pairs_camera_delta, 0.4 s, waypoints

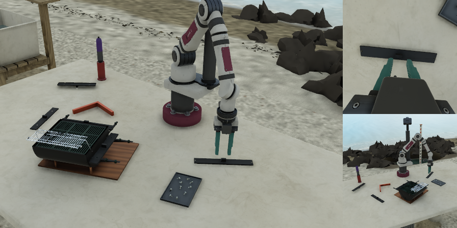R 188 136 1400, -2 87 49, -100 -3 2, 33. Camera 839, 1 -87 -49

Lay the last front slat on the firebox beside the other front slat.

position x=+3 y=+26 z=+6 rotation rx=+0.0 ry=+0.4 rz=+0.2
